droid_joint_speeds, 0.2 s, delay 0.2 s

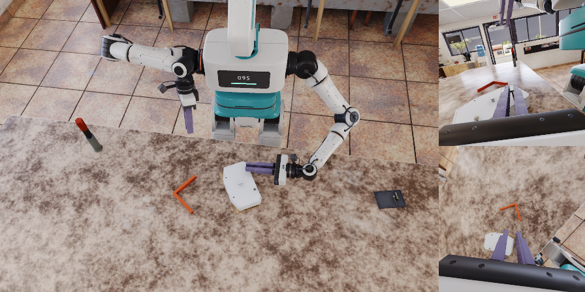R joints 149 56 -110 137 -67 84 143, 337 -200 1090, 34 0 -94, -86 -39 -32, 21. L joints 19 44 -44 95 -47 59 -99, 366 33 856, -8 -99 -11, -100 8 -3, 11. Torso joints 342. Base. Camera 1091 85 2176, -53 -12 -84, -11 99 -7

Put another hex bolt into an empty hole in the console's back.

[0.00, 0.00, 0.00, 0.00, 0.00, 0.00, 0.00, 0.83, 0.00, 0.00, 0.00, 0.00, 0.00, 0.00, 0.00, 1.00, 0.000, 0.000, 0.000, 0.00]
